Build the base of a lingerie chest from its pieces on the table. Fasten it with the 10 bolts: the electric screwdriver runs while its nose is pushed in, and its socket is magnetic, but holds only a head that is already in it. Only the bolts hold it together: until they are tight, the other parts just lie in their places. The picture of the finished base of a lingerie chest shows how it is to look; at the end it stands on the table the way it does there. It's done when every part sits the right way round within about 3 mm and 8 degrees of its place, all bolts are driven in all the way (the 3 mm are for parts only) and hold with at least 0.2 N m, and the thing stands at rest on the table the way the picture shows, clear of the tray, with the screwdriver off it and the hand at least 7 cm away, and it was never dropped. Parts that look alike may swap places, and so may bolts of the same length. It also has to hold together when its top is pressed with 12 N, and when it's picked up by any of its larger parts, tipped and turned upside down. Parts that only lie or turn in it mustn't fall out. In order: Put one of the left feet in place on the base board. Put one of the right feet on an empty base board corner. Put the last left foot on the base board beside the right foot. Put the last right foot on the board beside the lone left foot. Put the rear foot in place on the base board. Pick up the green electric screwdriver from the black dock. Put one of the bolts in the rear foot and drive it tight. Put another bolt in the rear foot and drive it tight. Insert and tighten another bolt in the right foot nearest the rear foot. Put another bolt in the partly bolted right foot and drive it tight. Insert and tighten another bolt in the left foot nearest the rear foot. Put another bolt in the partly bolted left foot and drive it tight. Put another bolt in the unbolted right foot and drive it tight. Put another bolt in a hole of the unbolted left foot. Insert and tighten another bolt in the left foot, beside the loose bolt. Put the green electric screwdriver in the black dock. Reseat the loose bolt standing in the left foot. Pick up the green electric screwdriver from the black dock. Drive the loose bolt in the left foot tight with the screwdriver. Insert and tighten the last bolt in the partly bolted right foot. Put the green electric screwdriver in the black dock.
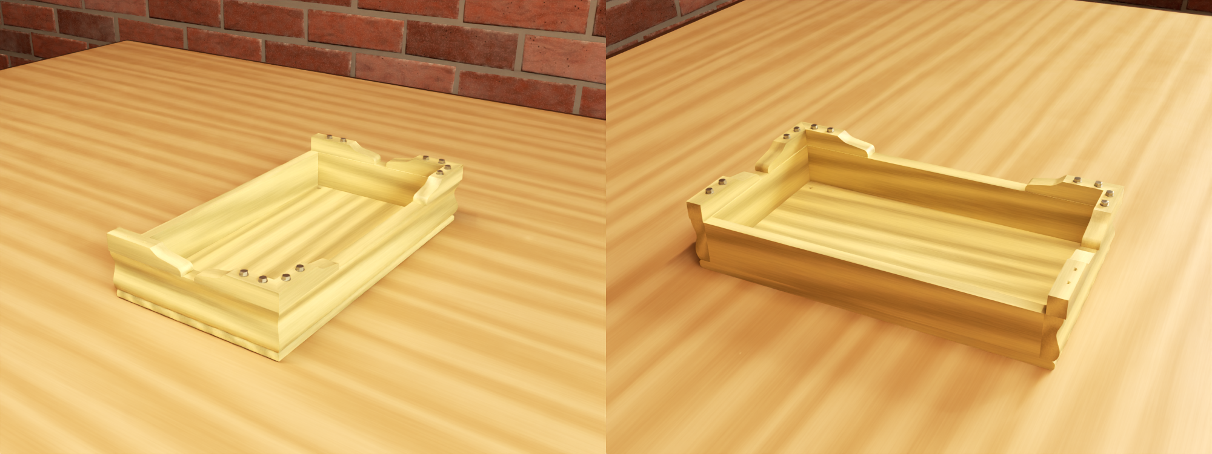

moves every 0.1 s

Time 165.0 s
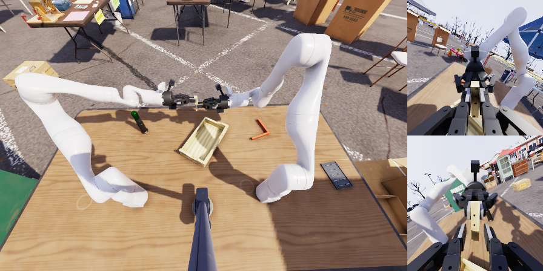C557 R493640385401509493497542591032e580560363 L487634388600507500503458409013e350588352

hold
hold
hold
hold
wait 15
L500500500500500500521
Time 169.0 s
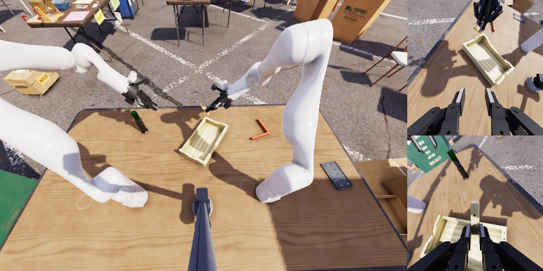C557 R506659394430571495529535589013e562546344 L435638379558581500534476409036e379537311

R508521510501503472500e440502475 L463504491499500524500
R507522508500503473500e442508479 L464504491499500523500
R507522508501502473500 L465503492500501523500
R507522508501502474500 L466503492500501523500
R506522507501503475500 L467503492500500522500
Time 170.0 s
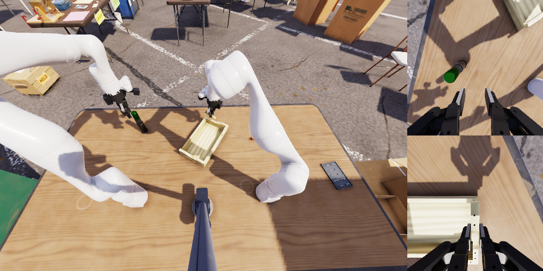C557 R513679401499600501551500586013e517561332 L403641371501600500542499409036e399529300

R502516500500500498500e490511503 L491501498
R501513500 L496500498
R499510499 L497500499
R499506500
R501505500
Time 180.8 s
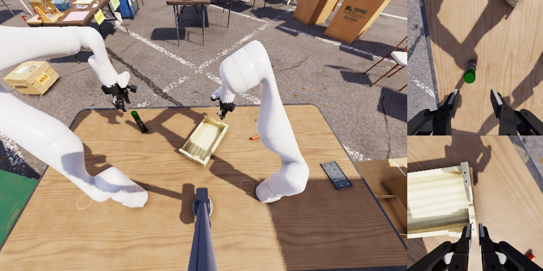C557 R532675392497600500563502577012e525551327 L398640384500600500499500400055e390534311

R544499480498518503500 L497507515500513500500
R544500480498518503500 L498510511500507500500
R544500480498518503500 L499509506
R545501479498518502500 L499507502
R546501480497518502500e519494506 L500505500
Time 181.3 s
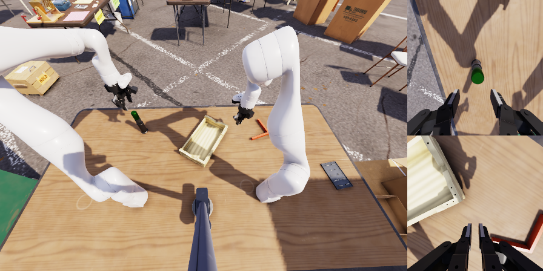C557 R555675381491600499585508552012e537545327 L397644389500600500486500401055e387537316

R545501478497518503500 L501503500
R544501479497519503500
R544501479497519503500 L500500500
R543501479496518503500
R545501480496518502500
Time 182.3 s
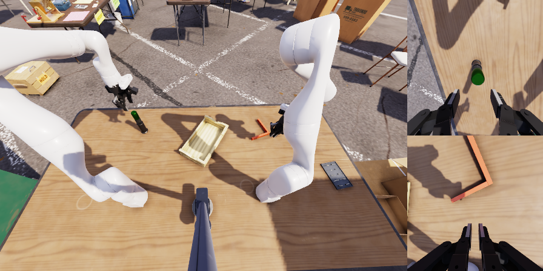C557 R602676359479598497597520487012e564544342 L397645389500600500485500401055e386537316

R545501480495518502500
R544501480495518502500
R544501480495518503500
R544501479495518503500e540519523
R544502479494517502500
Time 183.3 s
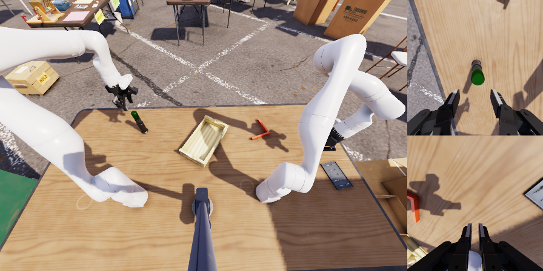C557 R649676338468595494566518427012e608563361 L397645389500600500485500401055e386537316

R544502479493517502500
R544502479493517502500
R544502479493517502500
R544501479493517502500
R544502479493517502500
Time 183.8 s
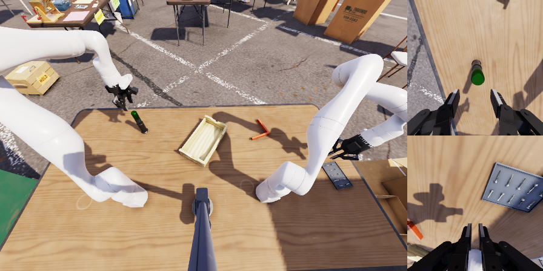C557 R672677327462592493540509409012e633577358 L397645389500600500485500401055e386537316

R545502478493516501500
R545503479494514501500
R542504482496509501500
R537505483498506501500
R530506488
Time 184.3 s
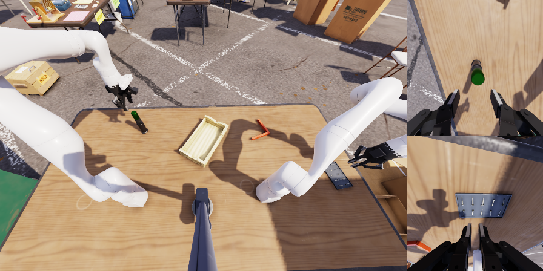C557 R693678317458590492520500402012e655591347 L397645389500600500485500401055e386537316

R522508490500501499500
R512509495
R505509498
R502506500
R500504501
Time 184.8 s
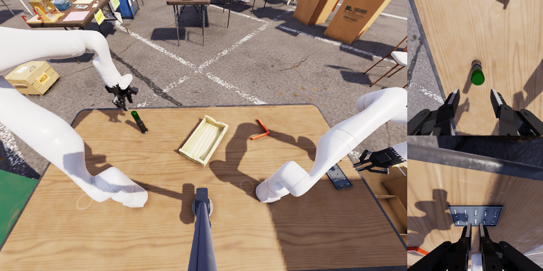C557 R701683313458591492518500402012e661595342 L397645389500600500485500401055e386537317

hold
hold
hold
hold
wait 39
R498500498 L501502499
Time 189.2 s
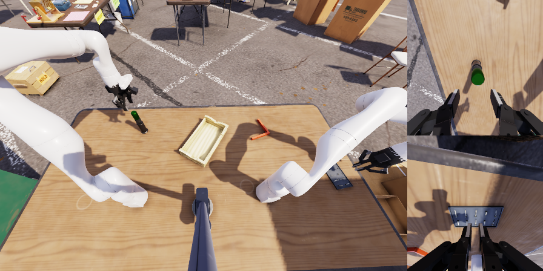C557 R701683313459591492518500402012e660595343 L397645389500600500485500401055e386537317

R495501497500500501500 L501505499
R492501495499500503500 L502510498
R490501494498499506500 L503516497
R485503490498498510500e508516498 L504522497
R481504488497497512500 L504526497
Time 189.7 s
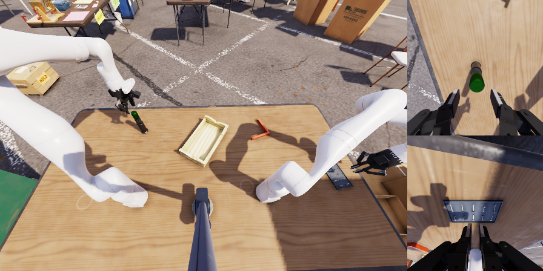C557 R696683310451587490520500402012e662598342 L398651388500600500485500401055e386538318

R479506487497497514500 L503526497
R479507488497497514500 L503523497
R482509488497497513500 L502519499
R486509491498498511500 L501515500
R490510493499499507500 L500511500
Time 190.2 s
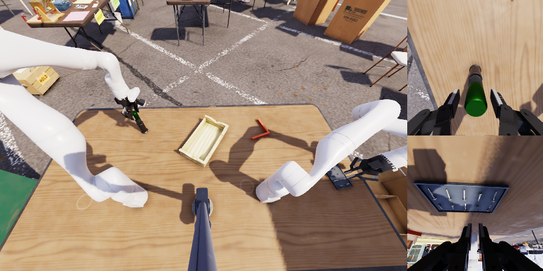C557 R686687304434573483525500403012e667608340 L399663387500600500485500401055e385540323

R493511496499499504500 L500509500
R496510498 L500506500
R499508499 L499504499
R500506500 L499502500
R500505500 L500502500
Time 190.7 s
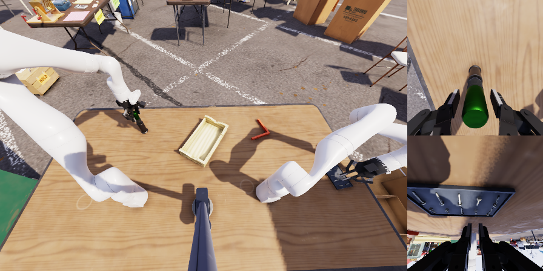C557 R684692303431571482526500403012e668612340 L399666387500600500485500401055e384541325

R500503500
L500501500
R500501500 L500500500500500500460
L500500500500500500460
R500501500 L500500501500500500460
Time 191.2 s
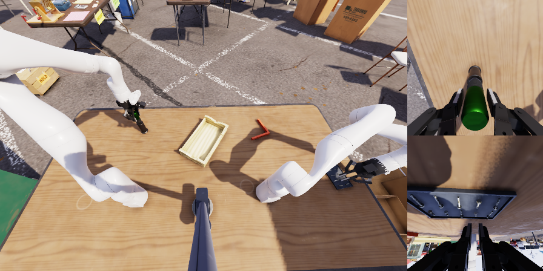C557 R684693303432571482526500403012e668613340 L399667387500600500485500401043e384541325

L500500500500500500467
hold
hold
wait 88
R500502500
R500505500
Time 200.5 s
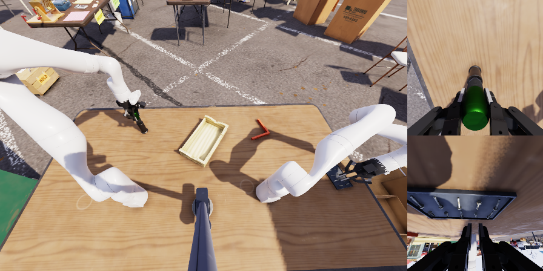C557 R684693303432571482526500403012e668613340 L399666387500600500485500401032e384541325

R500507499500499500500
R500507499
R500507500500499500500
R500507500500499500500
R500505499
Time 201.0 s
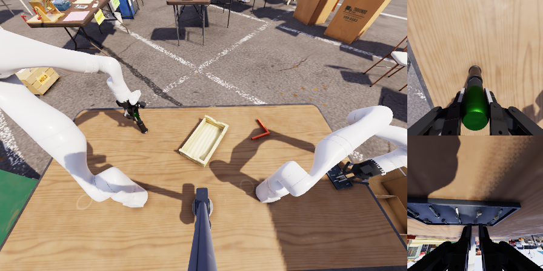C557 R684697303432571481527500404012e668615341 L399666387500600500485500401032e384541325

R500504499500499500500
hold
R500502500
hold
R500501500500499500488
hold
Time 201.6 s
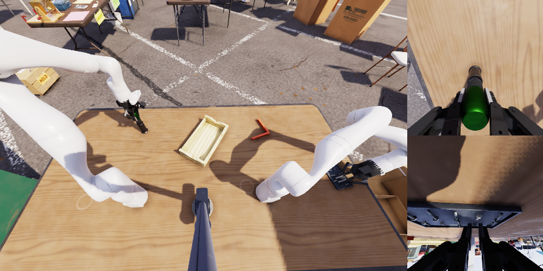C557 R684698302432571480528500404012e668616341 L399666387500600500485500401032e384541325

hold
hold
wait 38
R500500500 L500499500
R499497500 L499497501
R496492499 L499492501
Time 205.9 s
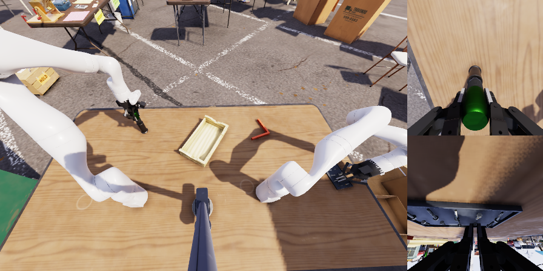C557 R684698302432570480529500404006e668616341 L399666387500600500485500401032e384541325

R493485500 L500485501
R488481502 L501478500
R481479508501500500500 L501472500
R473480515503499500500 L500466500
R465482524506496500500 L500459500
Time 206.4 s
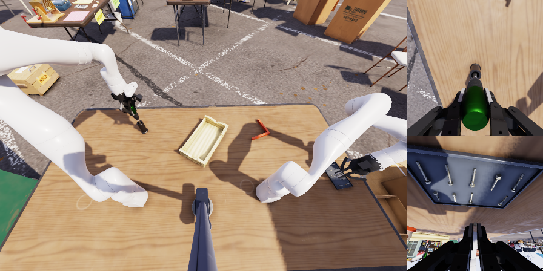C557 R674688307433572482530503405006e661606347 L399652387500600500485500401032e386538319

R461485529509494500500 L501454500
R461488532512493499500e463467524 L501451501
R461490532514492499500 L504454501
R461492532515491499500 L511463503
R462493532515491498500 L519477504
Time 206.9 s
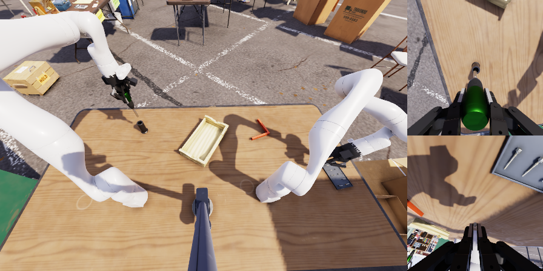C557 R653683323436576490543524413006e642588358 L403630388501600500485500401032e391534312

R462493532515491498500 L520501504
R462492532515491498500 L517519503e498504510
R463492532515491497500 L513524502
R463492533515491497500 L510516502
R462492532514491497500 L506510502
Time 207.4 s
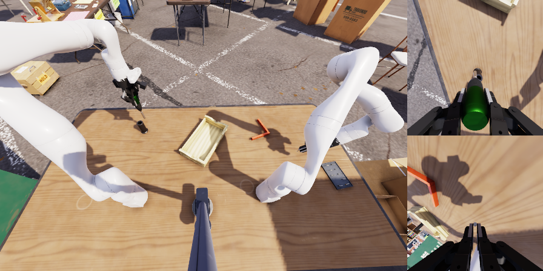C557 R634679340441581501558544431006e622570360 L410638389500600500485500401032e391535316

R462492532514491496500 L503507501
R462493532514490496500 L502503500
R462493531514490496500 L501501500
R461494530514491496500
R461494529514491495500
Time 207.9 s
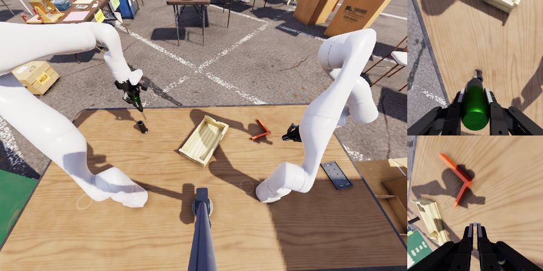C557 R613676356446583512571553455006e603556355 L411639389500600500485500401032e391536317

R459494527514490494500
R459494526514490494500
R457495525514490494500e463480479
R457495524514491494500
R456496522513491493500
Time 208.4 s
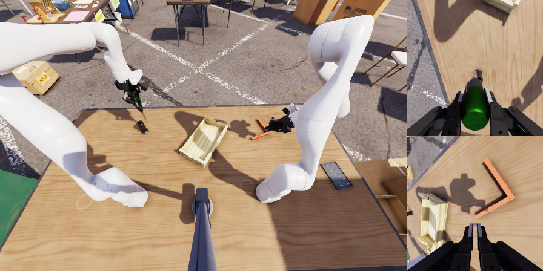C557 R593673369451584523582553480006e584545345 L411639389500600500485500401032e391536317

R455497521513491493500
R454497519513490493500
R454497517513490492500
R454498517513491492500
R455499517513491492500
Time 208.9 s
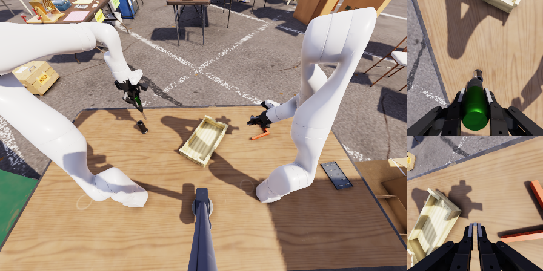C557 R567672380457583535590542509006e569538332 L411639389500600500485500401032e391536317

R456499517512491492500
R456498516512491491500e473497482
R455498516512491491500
R455498517512491491500
R456498517511491491500
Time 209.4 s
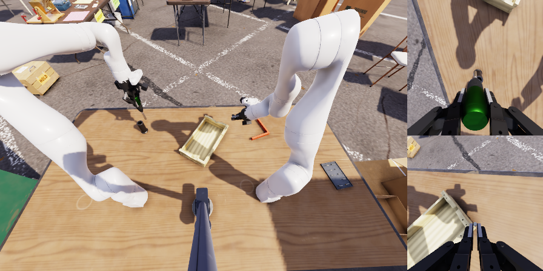C557 R543672389463581545592523532006e556536323 L411639389500600500485500401032e391536317

R456498517511491491500
R454498518511492491500
R453498519511492491500
R456501517509494492500
R460503516507496494500
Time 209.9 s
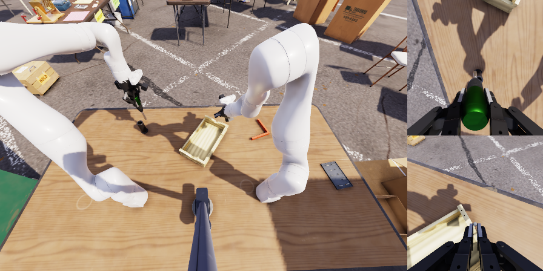C557 R520672397469578554588503547006e538540316 L411639389500600500485500401032e391536317

R465505514505497496500
R470506512503498498500
R478508509
R485510506
R493510503
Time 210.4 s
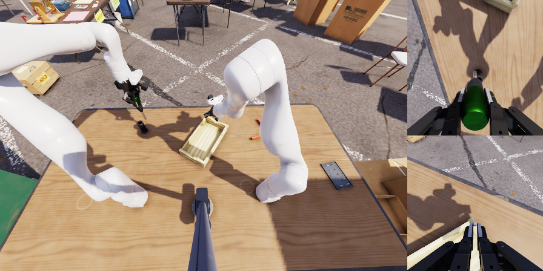C557 R508676401470577556587499549006e525547316 L411639389500600500485500401032e391536317

R497509502
R499507501
R500506500
R500504500
R500503500
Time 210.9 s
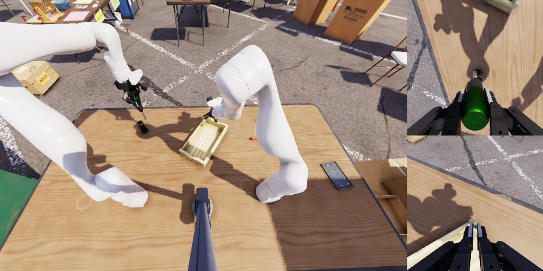C557 R508679402470577556587499549006e521550317 L411639389500600500485500401032e391536317

hold
hold
hold
hold
R500500500
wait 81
R500501500
hold
R500502500
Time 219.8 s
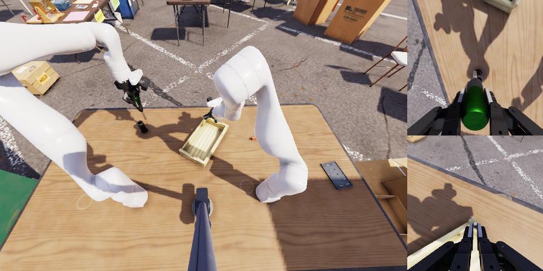C557 R508680402470577556587499549006e520551318 L411639389500600500485500401032e391536317

R500502500
R500502500
hold
R500501500
R500502500
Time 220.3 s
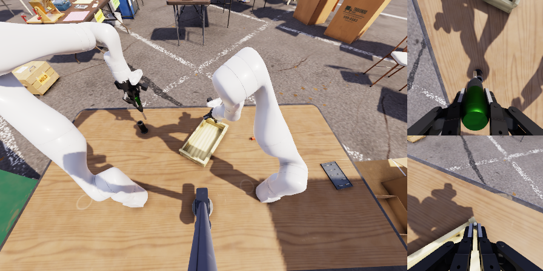C557 R508681402470577556587499549006e519552318 L411639389500600500485500401032e391536317

hold
R501501500
R501501499
R500502500
R500502500
